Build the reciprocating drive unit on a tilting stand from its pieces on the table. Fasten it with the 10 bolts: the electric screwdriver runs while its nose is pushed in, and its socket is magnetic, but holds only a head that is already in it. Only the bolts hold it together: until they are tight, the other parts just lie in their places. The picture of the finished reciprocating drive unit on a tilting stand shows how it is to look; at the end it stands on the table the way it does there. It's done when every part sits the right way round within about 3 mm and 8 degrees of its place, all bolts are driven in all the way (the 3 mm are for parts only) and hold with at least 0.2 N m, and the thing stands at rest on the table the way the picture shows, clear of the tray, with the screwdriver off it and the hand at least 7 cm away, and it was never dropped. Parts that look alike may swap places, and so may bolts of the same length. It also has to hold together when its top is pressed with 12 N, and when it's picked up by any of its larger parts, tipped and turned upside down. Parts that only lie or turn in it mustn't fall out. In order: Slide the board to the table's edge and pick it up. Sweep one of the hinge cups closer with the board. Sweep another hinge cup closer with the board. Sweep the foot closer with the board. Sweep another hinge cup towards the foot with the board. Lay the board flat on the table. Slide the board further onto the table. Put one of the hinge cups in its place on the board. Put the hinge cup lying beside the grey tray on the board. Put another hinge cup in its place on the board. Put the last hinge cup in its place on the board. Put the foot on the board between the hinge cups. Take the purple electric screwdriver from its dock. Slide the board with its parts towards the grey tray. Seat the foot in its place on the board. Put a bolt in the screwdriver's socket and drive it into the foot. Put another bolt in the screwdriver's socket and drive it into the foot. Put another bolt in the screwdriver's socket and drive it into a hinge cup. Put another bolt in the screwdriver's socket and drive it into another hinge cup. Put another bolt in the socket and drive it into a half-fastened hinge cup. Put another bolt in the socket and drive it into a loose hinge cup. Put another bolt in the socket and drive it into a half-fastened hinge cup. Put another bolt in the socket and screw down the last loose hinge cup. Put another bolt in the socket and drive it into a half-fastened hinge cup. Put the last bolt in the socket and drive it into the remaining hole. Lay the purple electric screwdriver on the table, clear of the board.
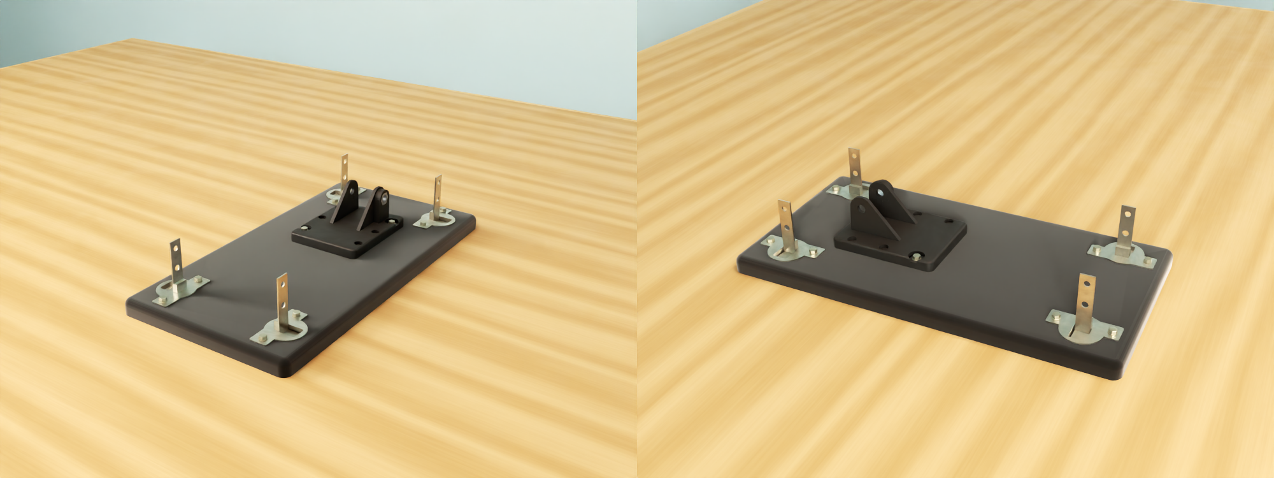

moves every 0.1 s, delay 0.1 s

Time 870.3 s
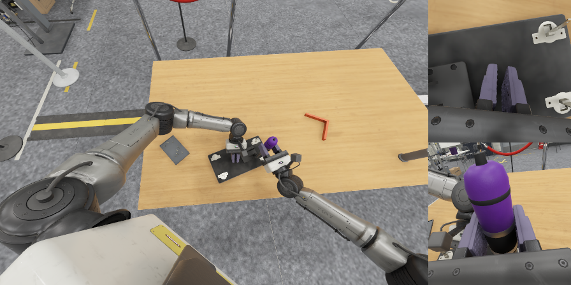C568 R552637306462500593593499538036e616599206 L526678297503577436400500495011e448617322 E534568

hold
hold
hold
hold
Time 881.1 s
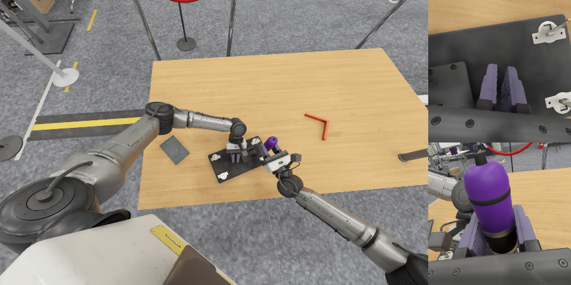C568 R552638306462500593593499538036e615600207 L526678297503577436400500495011e448617322 E534568

hold
hold
hold
hold
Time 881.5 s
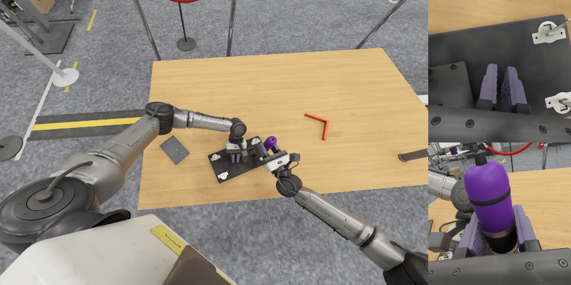C568 R552638306462500593593499538036e615600207 L526678297503577436400500495011e448617322 E534568

hold
hold
hold
hold
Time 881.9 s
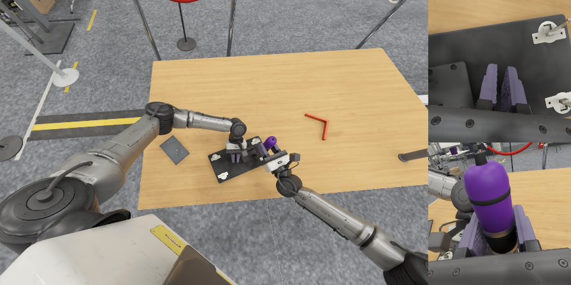C568 R552638306462500593593499538036e615600207 L526678297503577436400500495011e448617322 E534568

hold
hold
hold
hold
hold
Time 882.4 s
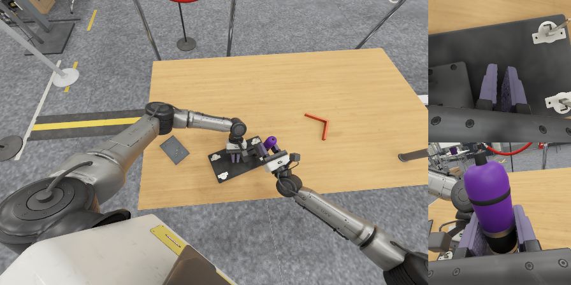C568 R552638306462500593593499538036e615600207 L526678297503577436400500495011e448617322 E534568

hold
hold
hold
hold
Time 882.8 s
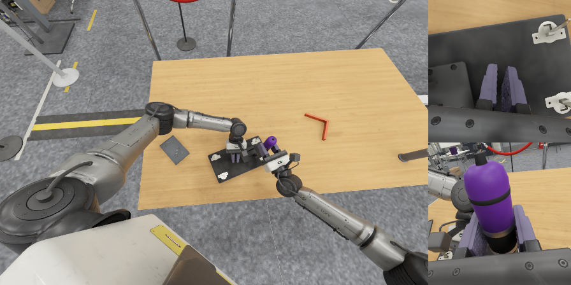C568 R552638306462500593593499538036e615600207 L526678297503577436400500495011e448617322 E534568

hold
hold
hold
hold
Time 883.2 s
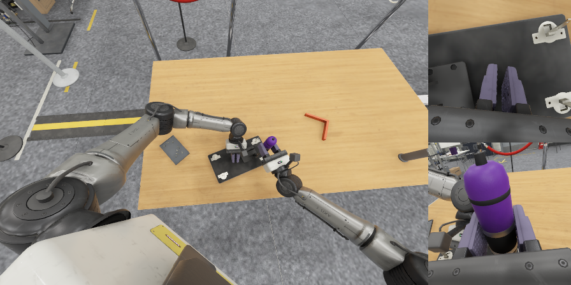C568 R552638306462500593593499538036e615600207 L526678297503577436400500495011e448617322 E534568

hold
hold
hold
hold
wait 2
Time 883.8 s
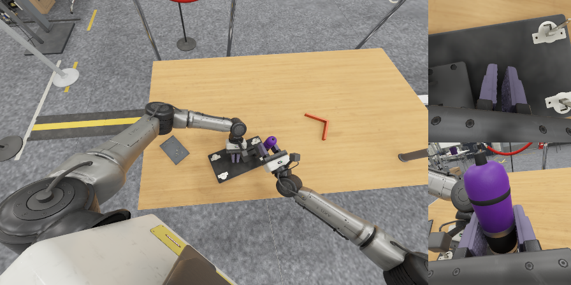C568 R552638306462500593593499538036e615600207 L526678297503577436400500495011e448617322 E534568

hold
hold
hold
hold
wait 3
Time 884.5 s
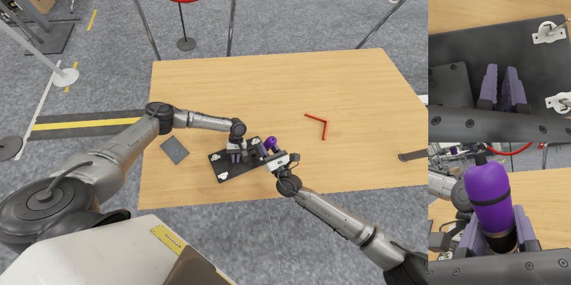C568 R552638306462500593593499538036e615600207 L526678297503577436400500495011e448617322 E534568

hold
hold
hold
hold
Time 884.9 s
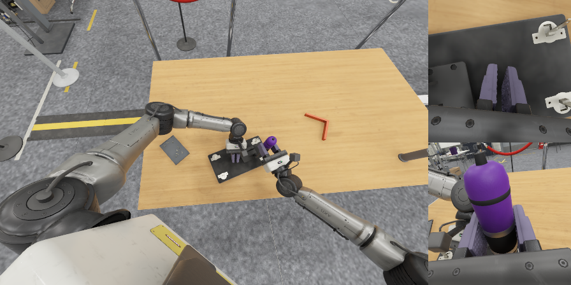C568 R552638306462500593593499538036e615600207 L526678297503577436400500495011e448617322 E534568

hold
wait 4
R500500500
R500501501
R500502501
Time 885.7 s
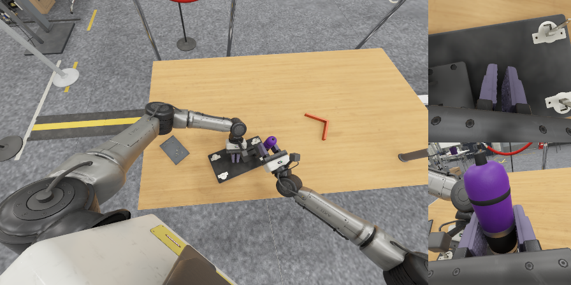C568 R552638306462500593593499538036e615600207 L526678297503577436400500495011e448617322 E534568

R500502501
R500502500
R500502500
R499502499
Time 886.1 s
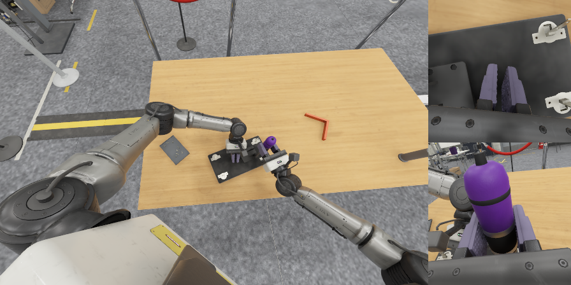C568 R552639307462500593593499538036e615601208 L526678297503577436400500495011e448617322 E534568

R499502500
R500502500
hold
hold
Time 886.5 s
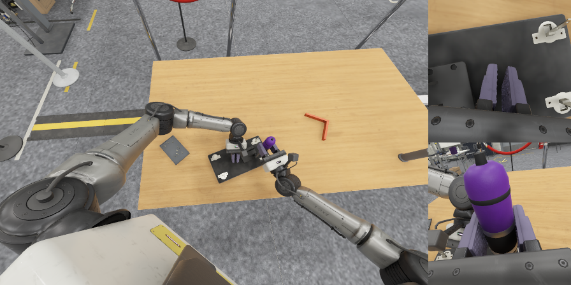C568 R552640307462500593593499538036e615601208 L526678297503577436400500495011e448617322 E534568

R500500499 L500500500
hold
hold
hold
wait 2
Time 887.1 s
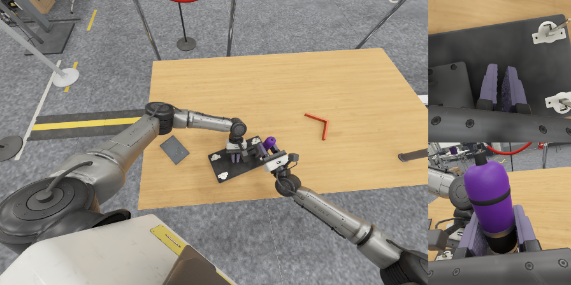C568 R552640307462500593593499538036e615601208 L526678297503577436400500495011e448617322 E534568

hold
hold
hold
hold
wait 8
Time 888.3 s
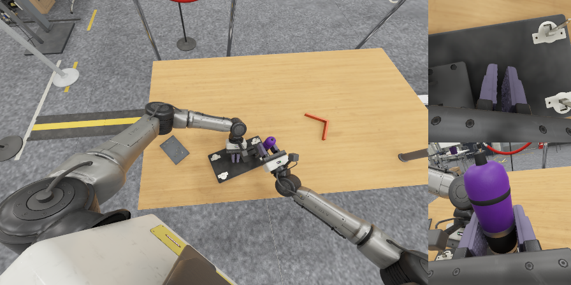C568 R552640307462500593593499538036e615601208 L526678297503577436400500495011e448617322 E534568

hold
hold
hold
hold
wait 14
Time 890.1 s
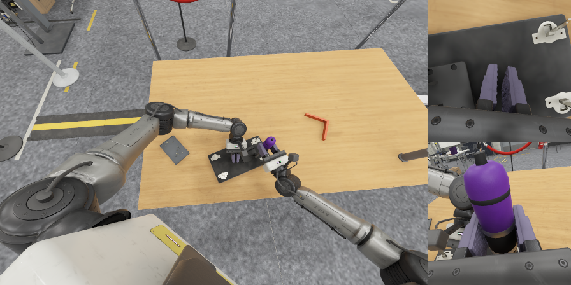C568 R552640307462500593593499538036e615601208 L526678297503577436400500495011e448617322 E534568

hold
hold
hold
hold
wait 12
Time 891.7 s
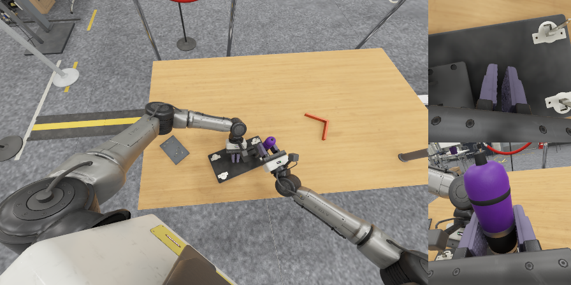C568 R552640307462500593593499538036e615601208 L526678297503577436400500495011e448617322 E534568

hold
hold
hold
hold
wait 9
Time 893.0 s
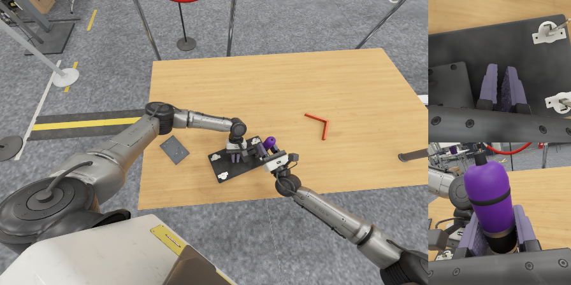C568 R552640307462500593593499538036e615601208 L526678297503577436400500495011e448617322 E534568

hold
hold
hold
hold
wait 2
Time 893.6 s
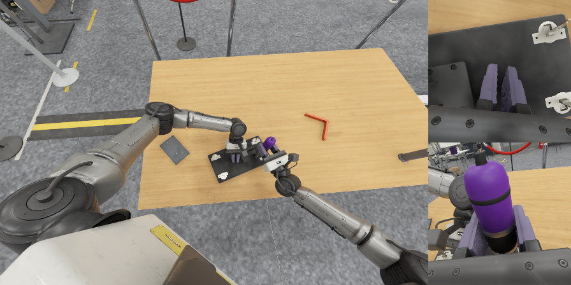C568 R552640307462500593593499538036e615601208 L526678297503577436400500495011e448617322 E534568

hold
hold
hold
hold
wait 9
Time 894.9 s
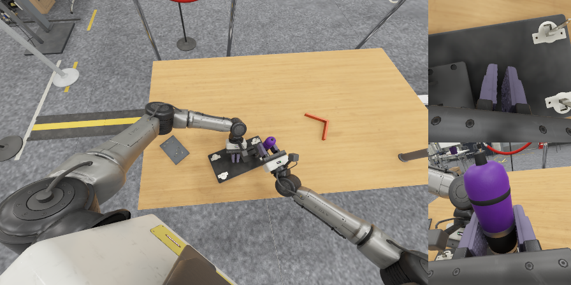C568 R552640307462500593593499538036e615601208 L526678297503577436400500495011e448617322 E534568

hold
hold
hold
hold
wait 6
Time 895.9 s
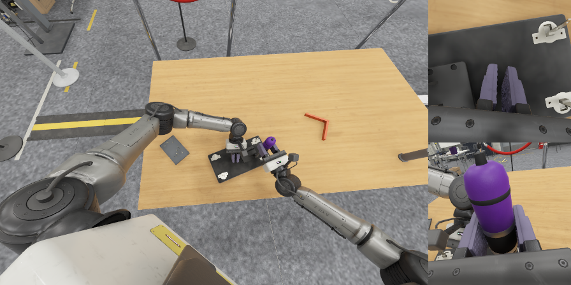C568 R552640307462500593593499538036e615601208 L526678297503577436400500495011e448617322 E534568

hold
hold
hold
hold
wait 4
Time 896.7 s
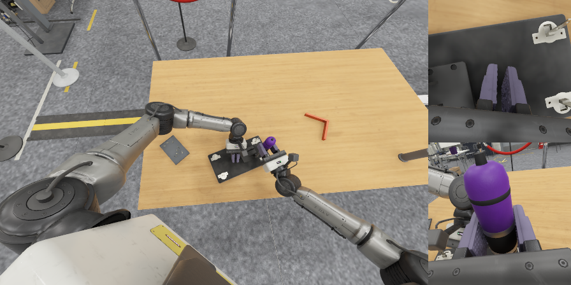C568 R552640307462500593593499538036e615601208 L526678297503577436400500495011e448617322 E534568

hold
hold
hold
hold
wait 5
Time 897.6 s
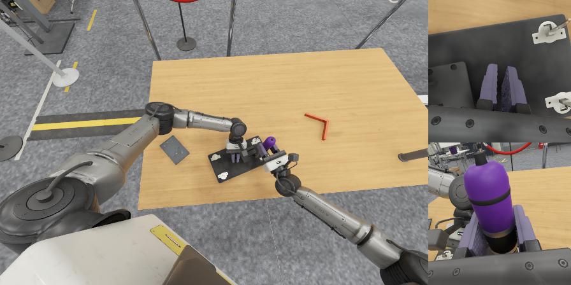C568 R552640307462500593593499538036e615601208 L526678297503577436400500495011e448617322 E534568

hold
hold
hold
hold
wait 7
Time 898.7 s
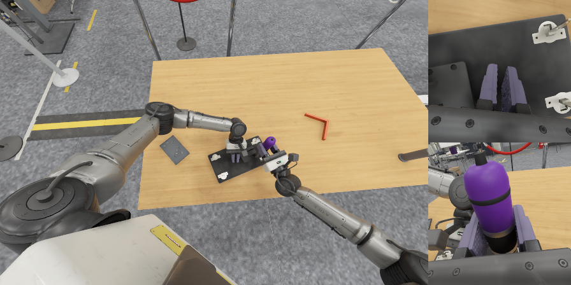C568 R552640307462500593593499538036e615601208 L526678297503577436400500495011e448617322 E534568

hold
hold
hold
hold
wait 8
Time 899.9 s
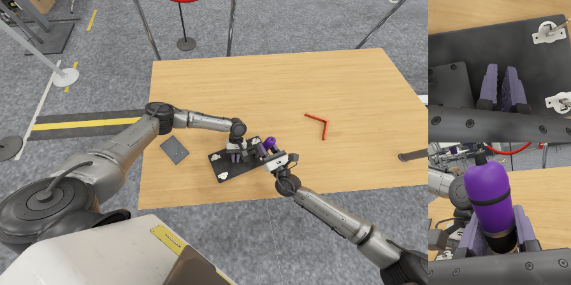C568 R552640307462500593593499538036e615601208 L526678297503577436400500495011e448617322 E534568

hold
hold
hold
hold
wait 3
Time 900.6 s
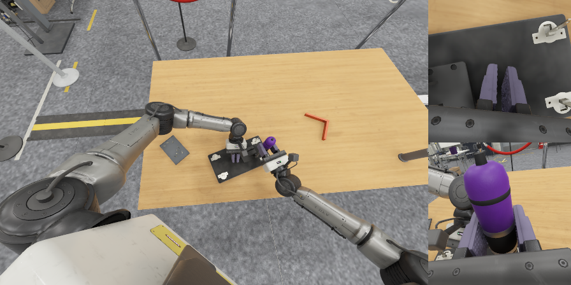C568 R552640307462500593593499538036e615601208 L526678297503577436400500495011e448617322 E534568

hold
hold
hold
hold
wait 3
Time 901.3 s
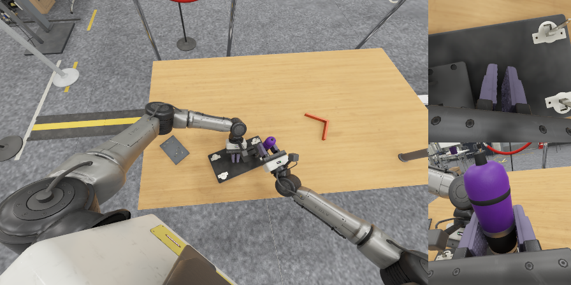C568 R552640307462500593593499538036e615601208 L526678297503577436400500495011e448617322 E534568

hold
hold
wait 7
R500499500
R500498500
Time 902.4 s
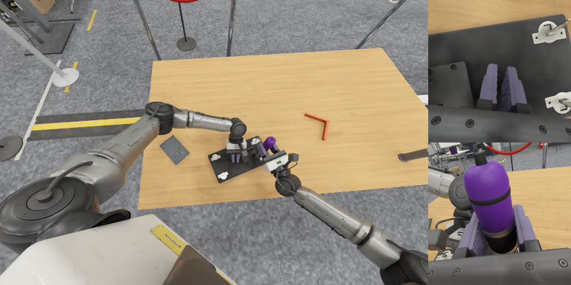C568 R552640307462500593593499538036e615601208 L526678297503577436400500495011e448617322 E534568

hold
R502498501
R503498501
hold
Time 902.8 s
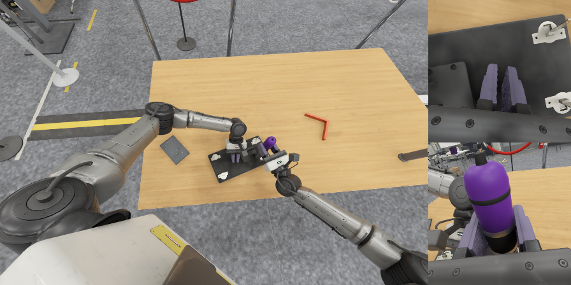C568 R552639307462500593593499538036e615601207 L526678297503577436400500495011e448617322 E534568

hold
hold
hold
hold
hold
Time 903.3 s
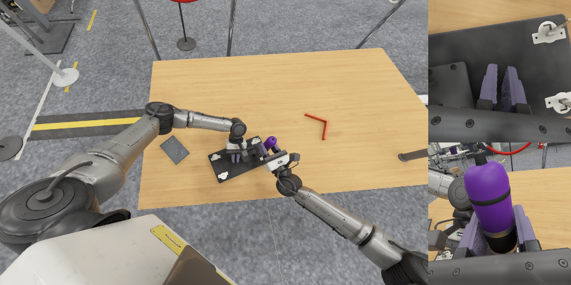C568 R553639307462500593593499538036e615600207 L526678297503577436400500495011e448617322 E534568

hold
L500501500
L500502500
L500503500
hold
L500504500
hold
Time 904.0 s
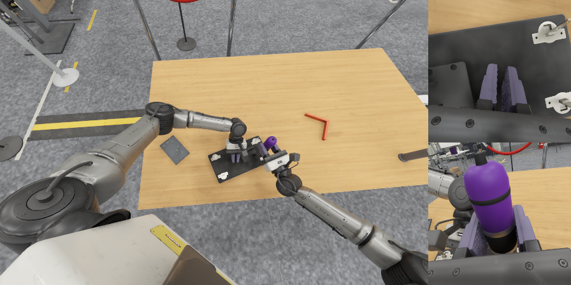C568 R552639307462500593593499538036e615601207 L526678297503577436400500495011e448617322 E534568

hold
hold
hold
hold
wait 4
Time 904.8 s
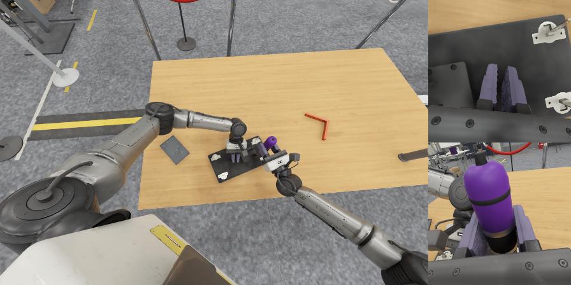C568 R552639307462500593593499538036e615601207 L526678297503577436400500495011e448617322 E534568

hold
hold
hold
hold
hold
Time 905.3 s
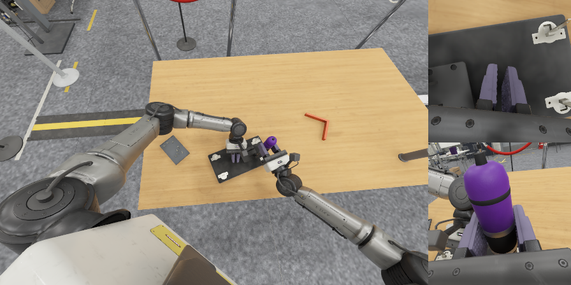C568 R552639307462500593593499538036e615601207 L526678297503577436400500495011e448617322 E534568

hold
hold
hold
hold
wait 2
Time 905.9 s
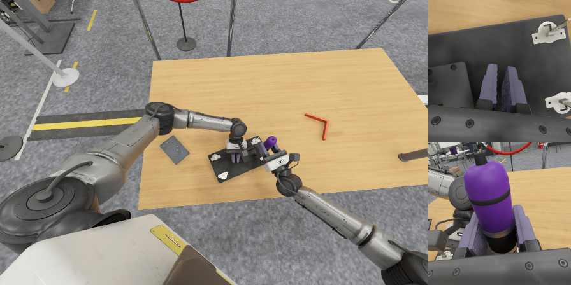C568 R553639307462500593593499538036e615600207 L526678297503577436400500495011e448617322 E534568

hold
hold
hold
hold
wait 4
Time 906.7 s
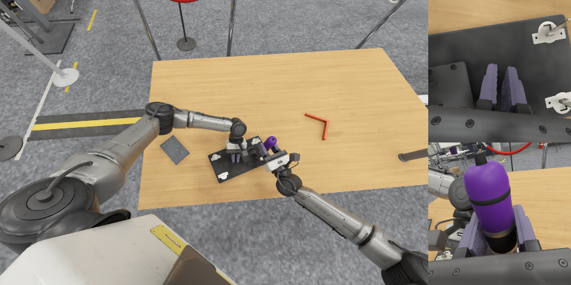C568 R553639307462500593593499538036e615600207 L526678297503577436400500495011e448617322 E534568

hold
hold
hold
hold
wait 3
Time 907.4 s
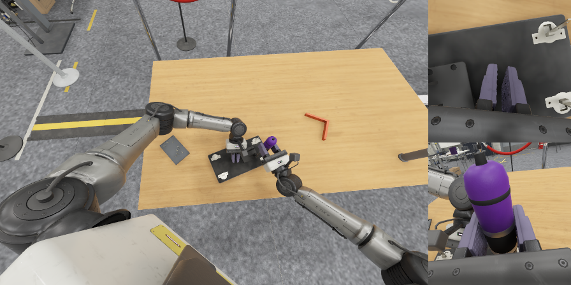C568 R552639307462500593593499538036e615600207 L526678297503577436400500495011e448617322 E534568

R501500500
R501501500
R501501500
R501501500
R501501500
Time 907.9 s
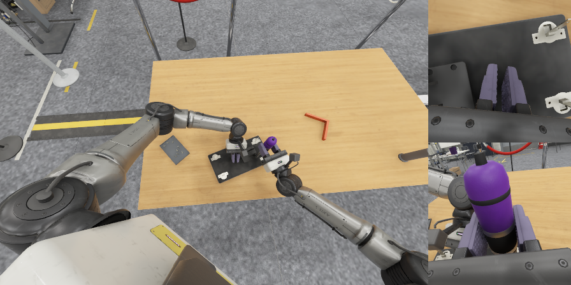C568 R553640307462500593593499538036e615601207 L526678297503577436400500495011e448617322 E534568

R500502500
hold
R501501500
hold
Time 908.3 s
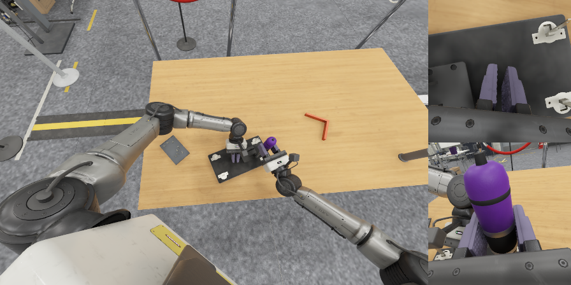C568 R553641307462500593593499538036e615601207 L527678297503577436400500495011e448617322 E534568

hold
hold
hold
hold
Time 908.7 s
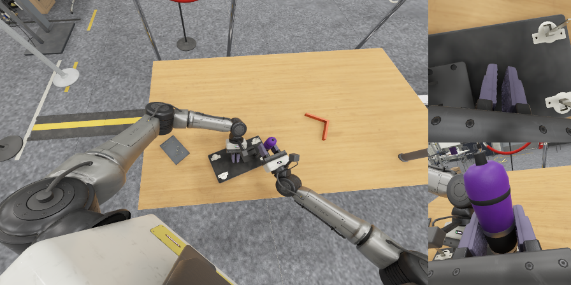C568 R553641307462500593593500538036e615601207 L527678297503577436400500495011e448617322 E534568

hold
hold
hold
hold
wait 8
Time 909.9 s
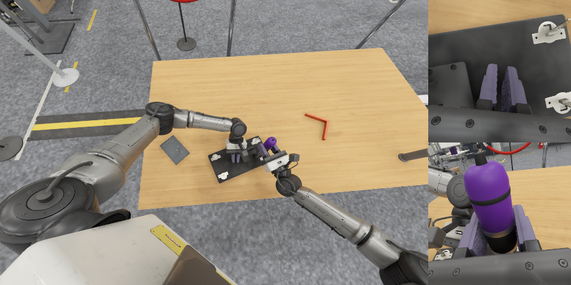C568 R553641307462500593593500538036e615601207 L527678297503577436400500495011e448617322 E534568

hold
hold
hold
hold
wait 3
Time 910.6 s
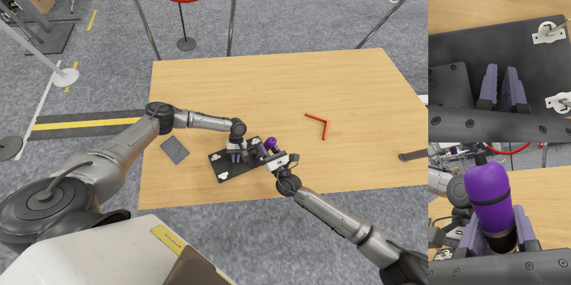C568 R553641307462500593593500538036e615601207 L527678297503577436400500495011e448617322 E534568

hold
hold
hold
hold
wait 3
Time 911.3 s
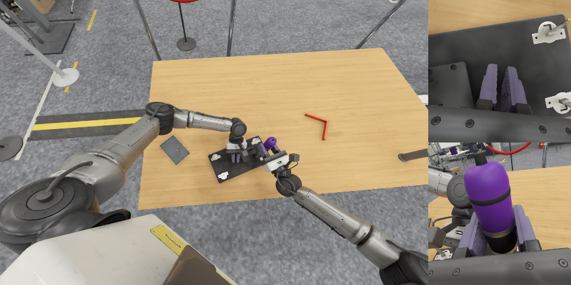C568 R553641307462500593593500538036e615601207 L527678297503577436400500495011e448617322 E534568

hold
hold
hold
hold
hold
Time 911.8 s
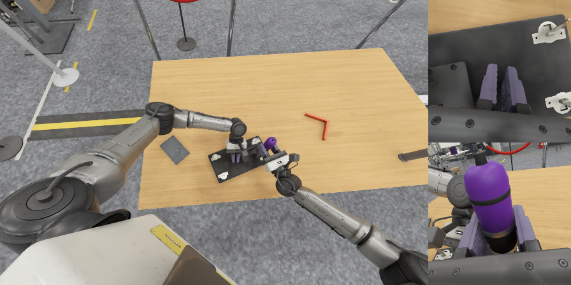C568 R553641307462500593593500538036e615601207 L527678297503577436400500495011e448617322 E534568

hold
hold
hold
hold
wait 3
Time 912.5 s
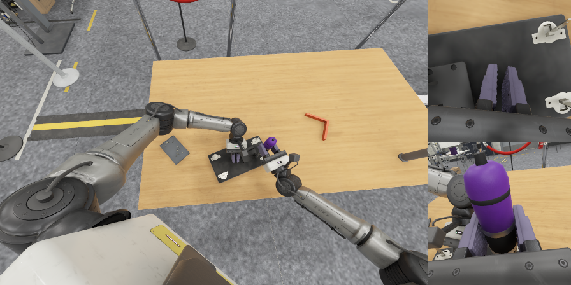C568 R553641307462500593593500538036e615601207 L527678297503577436400500495011e448617322 E534568

hold
hold
hold
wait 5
R500500500
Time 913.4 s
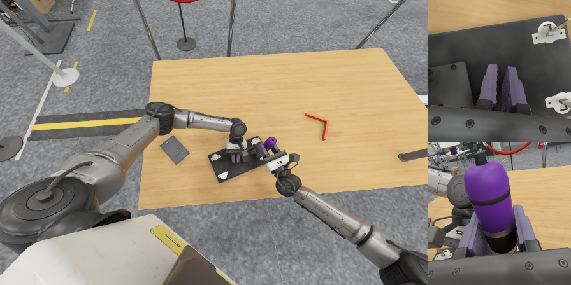C568 R553641307462500593593500538036e615601207 L527678297503577436400500495011e448617322 E534568

R500502500
R500505500
R500506500
R501506500
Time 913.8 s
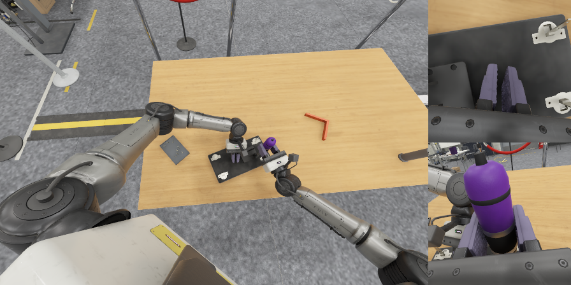C568 R553642307462500593593499538036e614602208 L527678297503577436400500495011e448617322 E534568

hold
R501504500
hold
hold
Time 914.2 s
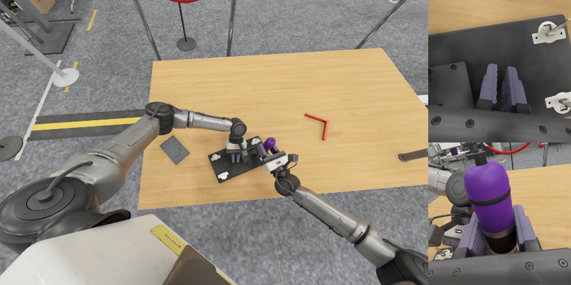C568 R553643307462499593593501538036e614603208 L527678297503577436400500495011e448617322 E534568

R501505499
hold
hold
hold
